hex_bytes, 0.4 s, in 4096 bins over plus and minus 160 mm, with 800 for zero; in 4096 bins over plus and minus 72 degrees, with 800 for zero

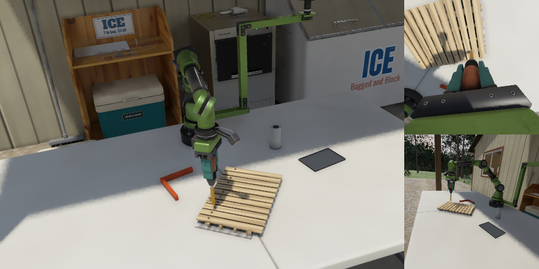R -27 682 991, 1 100 -1, -38 0 -93, 33. Camera 1622, -4 49 87, 100 8 0

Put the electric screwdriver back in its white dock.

87560269D800800800FFF
